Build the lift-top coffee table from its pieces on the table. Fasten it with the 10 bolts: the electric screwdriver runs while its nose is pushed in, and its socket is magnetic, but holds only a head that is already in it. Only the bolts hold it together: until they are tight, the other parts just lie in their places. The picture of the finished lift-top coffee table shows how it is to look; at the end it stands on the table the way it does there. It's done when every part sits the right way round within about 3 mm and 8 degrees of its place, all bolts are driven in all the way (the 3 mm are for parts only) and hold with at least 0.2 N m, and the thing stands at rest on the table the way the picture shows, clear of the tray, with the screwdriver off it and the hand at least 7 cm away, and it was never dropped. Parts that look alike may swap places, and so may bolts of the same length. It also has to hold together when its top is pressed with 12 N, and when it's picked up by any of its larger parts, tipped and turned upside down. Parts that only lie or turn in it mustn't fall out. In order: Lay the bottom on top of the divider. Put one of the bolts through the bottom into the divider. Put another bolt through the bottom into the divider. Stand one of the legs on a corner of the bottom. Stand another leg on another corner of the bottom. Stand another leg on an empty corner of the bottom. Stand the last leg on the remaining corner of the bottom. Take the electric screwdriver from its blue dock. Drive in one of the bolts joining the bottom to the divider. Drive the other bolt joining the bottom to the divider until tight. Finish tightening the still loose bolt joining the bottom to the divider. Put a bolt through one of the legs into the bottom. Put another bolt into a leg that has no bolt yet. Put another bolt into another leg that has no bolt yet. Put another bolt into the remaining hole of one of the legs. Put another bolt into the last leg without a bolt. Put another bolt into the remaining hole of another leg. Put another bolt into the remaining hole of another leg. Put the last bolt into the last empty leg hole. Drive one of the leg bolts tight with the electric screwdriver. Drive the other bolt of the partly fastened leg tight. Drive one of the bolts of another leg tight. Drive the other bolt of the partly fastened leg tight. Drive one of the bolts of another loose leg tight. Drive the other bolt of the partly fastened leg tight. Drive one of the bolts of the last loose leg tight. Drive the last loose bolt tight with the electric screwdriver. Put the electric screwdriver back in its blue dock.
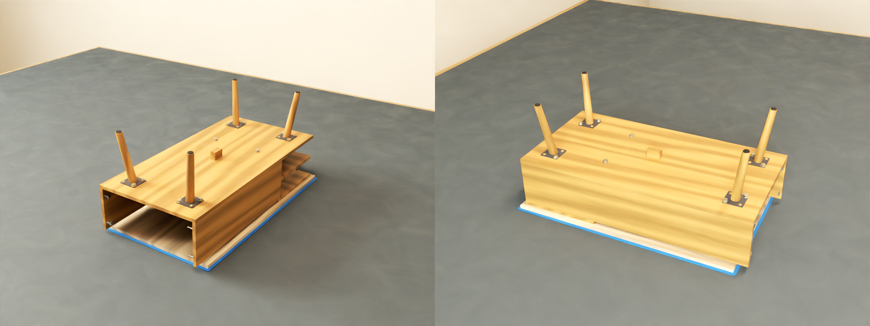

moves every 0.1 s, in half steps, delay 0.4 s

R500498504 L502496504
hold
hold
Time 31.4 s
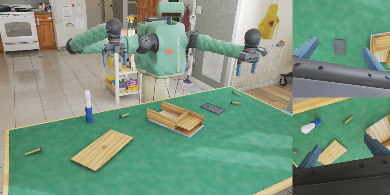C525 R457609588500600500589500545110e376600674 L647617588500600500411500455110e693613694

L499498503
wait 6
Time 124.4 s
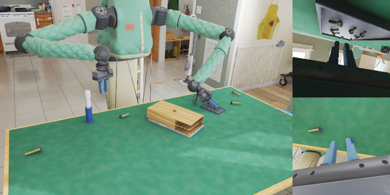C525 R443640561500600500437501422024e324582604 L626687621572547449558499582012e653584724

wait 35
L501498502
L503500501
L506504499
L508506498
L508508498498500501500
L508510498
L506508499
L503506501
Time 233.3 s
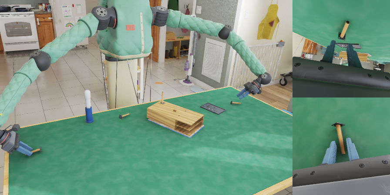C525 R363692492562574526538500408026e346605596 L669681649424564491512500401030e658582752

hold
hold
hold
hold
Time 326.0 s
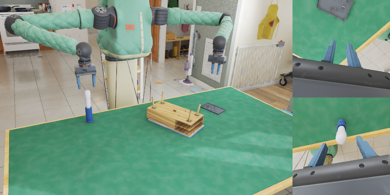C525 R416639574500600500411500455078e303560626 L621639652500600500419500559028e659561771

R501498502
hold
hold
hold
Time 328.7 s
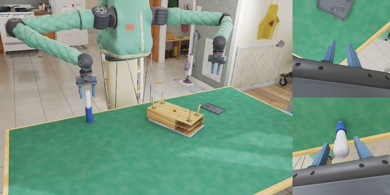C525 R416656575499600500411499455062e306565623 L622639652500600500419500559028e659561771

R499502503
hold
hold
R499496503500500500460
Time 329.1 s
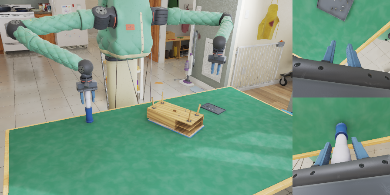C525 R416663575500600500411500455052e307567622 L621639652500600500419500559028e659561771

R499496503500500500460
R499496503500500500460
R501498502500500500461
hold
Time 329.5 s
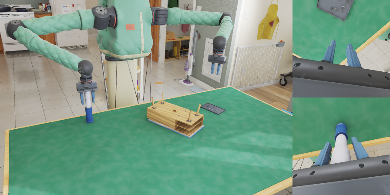C525 R416664575500600500411500455052e307567622 L622639652500600500419500559028e659561771

hold
hold
hold
hold
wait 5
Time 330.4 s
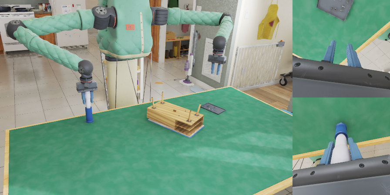C525 R416664575499600500411500455035e307567622 L621639652500600500419500559028e659561771

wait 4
R499494503
R499488503
R499470503
R499452503
R499432503
R499416503
R504410503
R504420503
R510432502
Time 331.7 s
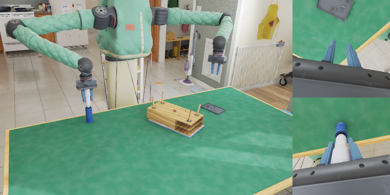C525 R416659575500600500411500454035e306565623 L621639652500600500419500559028e659561771

R516454501
R530468497
R542478495
R556486496e542526444
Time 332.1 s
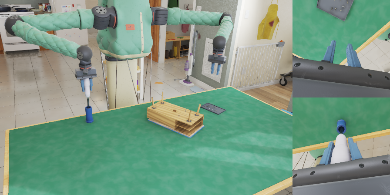C525 R417642575500600500411500455035e304561626 L621639652500600500419500559028e659561771

R566490495
R581488492
R591490492
R602490491e587540414
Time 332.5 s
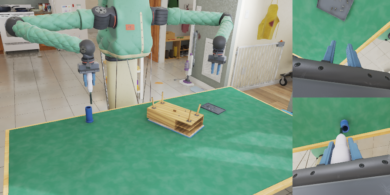C525 R424635574500600500411500454035e308564619 L621639652500600500419500559028e659561771

R608492488
R611494491
R609498496
R609498496e608534428
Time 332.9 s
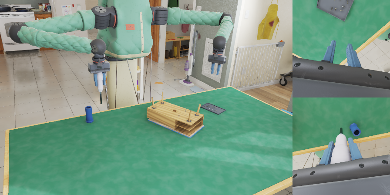C525 R439634572499600500411500454035e318570608 L621639652500600500419500559028e659561771

R610496494
R612496493
R611496491
R611500491
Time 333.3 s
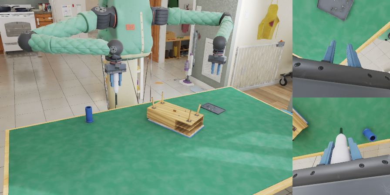C525 R462634570499600500411500455035e338578592 L622639652500600500419500559028e659561771

R609500492e617518457
R607502491
R610502489
R609504492499500498500
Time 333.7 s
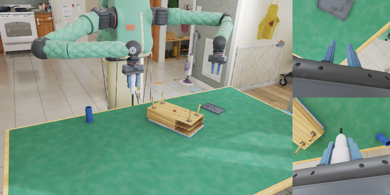C525 R489634568499600501411499455035e367585577 L622639652500600500419500559028e659561771

R609504492
R604506490
R600504492
R592504493
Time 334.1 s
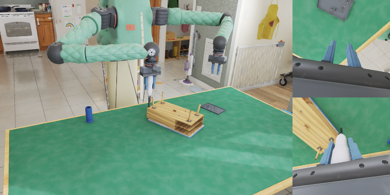C525 R510635566499600501411499455035e384587572 L622639652500600500419500558028e659561772

R580504495
R562506495
R551506495
R536506496
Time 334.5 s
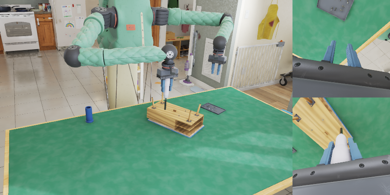C525 R533637564499600501411500455035e407590569 L622639652500600500419500558028e659561772

R525504497
R514502498
hold
R498498501
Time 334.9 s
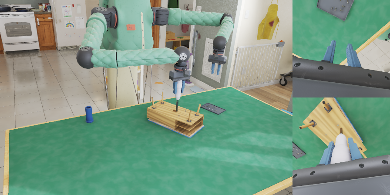C525 R549639563499600500411500455035e422591569 L622639652500600500419500559028e659561771

hold
hold
hold
hold
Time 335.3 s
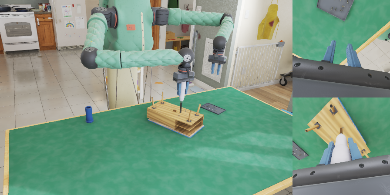C525 R553641563500600500411500455035e426591569 L622639652500600500419500559028e659561771

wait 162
R496498502
R494500501
R491502500
R491502500
R492504502
R494504501
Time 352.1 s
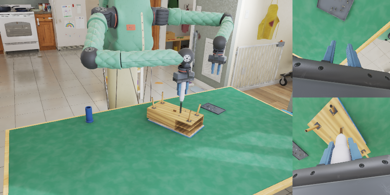C525 R553641563500600500411500455035e426592569 L622639652500600500419500559028e659561771

R494506501
R496504502
R496504502
R496502502
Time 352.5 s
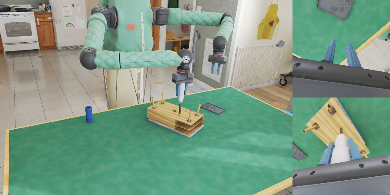C525 R551643562500600500411500455035e425592569 L622639652500600500419500559028e659561771

R496504502
R496506502
R498506501
R498506501
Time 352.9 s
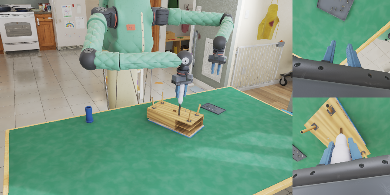C525 R551644562500600500411500455035e424593570 L622639652500600500419500559028e659561771

hold
hold
hold
R497504499
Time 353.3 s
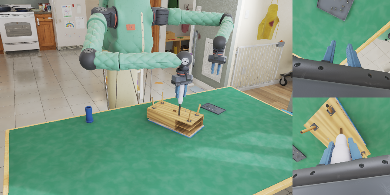C525 R551645562500600500411500455035e424593570 L622639652500600500419500559028e659561771

R496504497
R496504495
R495506498
hold
hold
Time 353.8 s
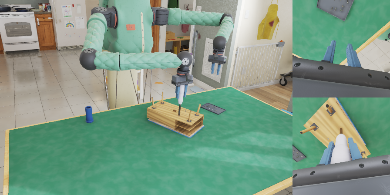C525 R551645562500600501411500454035e425593570 L622639652500600500419500559028e659561771

hold
hold
hold
hold
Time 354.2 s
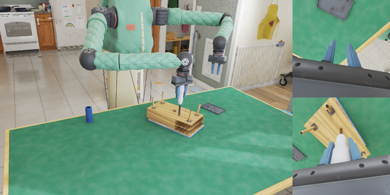C525 R551645562500600501411500454035e424594570 L622639652500600500419500559028e659561771

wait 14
R496504500
hold
R496502502
hold
hold
hold
hold
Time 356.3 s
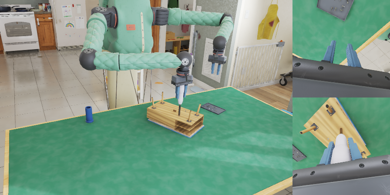C525 R551645562500600500411500454035e424594570 L622639652500600500419500559028e659561771

hold
R496502502
hold
R496504500
hold
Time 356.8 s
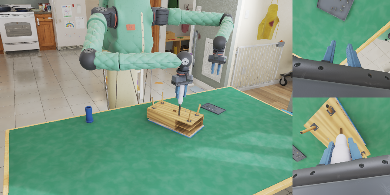C525 R551645562500600500411500454035e424593570 L622639652500600500419500559028e659561771

R495504498
R496504497
R496506497
hold
R496504500
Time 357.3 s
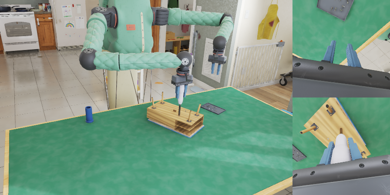C525 R551645562500600500411500454035e424593570 L622639652500600500419500559028e659561771

R496504500
hold
hold
hold
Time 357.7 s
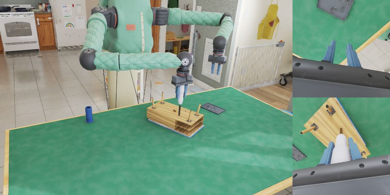C525 R551645562500600501411501454035e424594570 L622639652500600500419500559028e659561771

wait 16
R496504500
R496504502
hold
R496502502
hold
hold
R496504502
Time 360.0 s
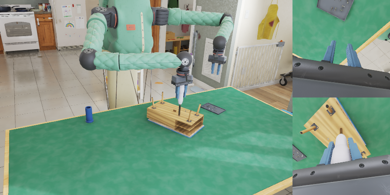C525 R551645562500600501411500454035e424594570 L622639652500600500419500559028e659561771

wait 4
R496504500
hold
R495504498
R496506500
hold
R496506500
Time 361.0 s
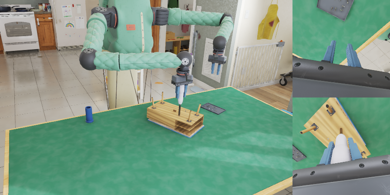C525 R551645562500600500411500454035e424593570 L622639652500600500419500559028e659561771

hold
hold
hold
hold
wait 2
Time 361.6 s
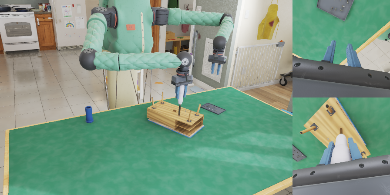C525 R551645562500600501411501454035e424594570 L622639652500600500419500559028e659561771

hold
hold
hold
hold
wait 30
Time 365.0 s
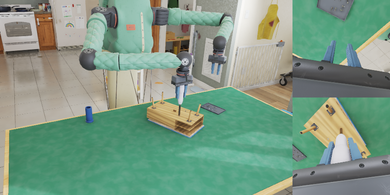C525 R551645562500600501411501454035e424594570 L622639652500600500419500559028e659561771

hold
hold
hold
hold
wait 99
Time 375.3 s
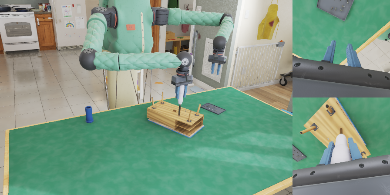C525 R551645562500600501411501454035e424594570 L622639652500600500419500559028e659561771

hold
hold
hold
hold
hold
hold
hold
R494504501
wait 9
R494506501
hold
hold
hold
hold
hold
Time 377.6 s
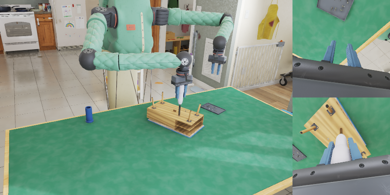C525 R551645562501600500411501454035e424594570 L622639652500600500419500559028e659561771

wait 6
R495504503
R493504503
hold
hold
hold
hold
hold
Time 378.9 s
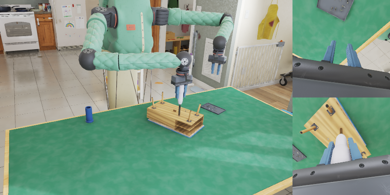C525 R551645562501600500411501454035e423594570 L622639652500600500419500559028e659561771

hold
hold
hold
hold
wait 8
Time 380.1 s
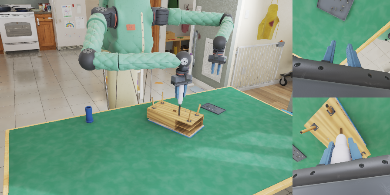C525 R551645562501600500411501454035e423594570 L622639652500600500419500559028e659561771

hold
R495504503
hold
hold
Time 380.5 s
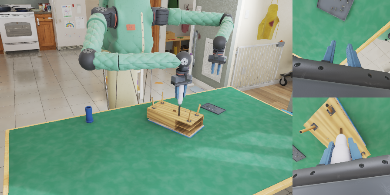C525 R550645562501600499411500454035e423594570 L622639652500600500419500559028e659561771

hold
hold
hold
hold
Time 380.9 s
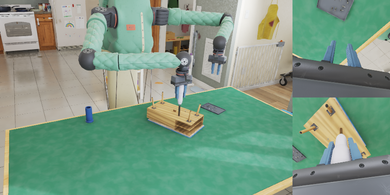C525 R551645562501600499411500455035e423594570 L622639652500600500419500559028e659561771

hold
hold
hold
hold
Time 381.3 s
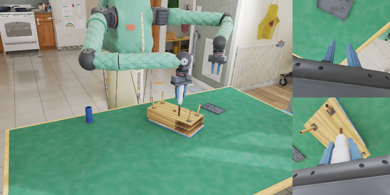C525 R551646562501600499411500455035e423594570 L622639652500600500419500559028e659561771

hold
hold
hold
hold
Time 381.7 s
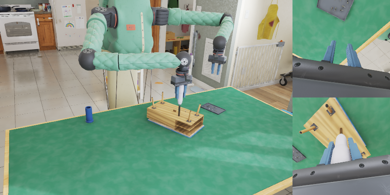C525 R551646562501600499411500455035e423594570 L622639652500600500419500559028e659561771

hold
hold
hold
hold
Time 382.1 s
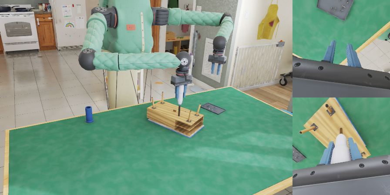C525 R551646562501600499411500455035e423594570 L622639652500600500419500559028e659561771

hold
hold
hold
hold
